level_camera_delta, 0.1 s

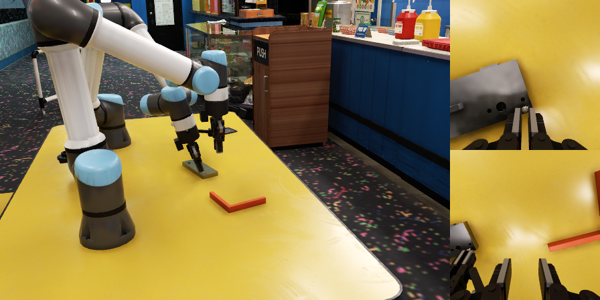R -37 456 1393, 1 100 0, 21 0 -98, 29. L -110 566 1493, 26 96 4, 21 -1 -98, 6. Camera 618, -1 32 95, 100 3 0

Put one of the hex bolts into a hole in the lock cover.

R500500500 L500505499500499501501
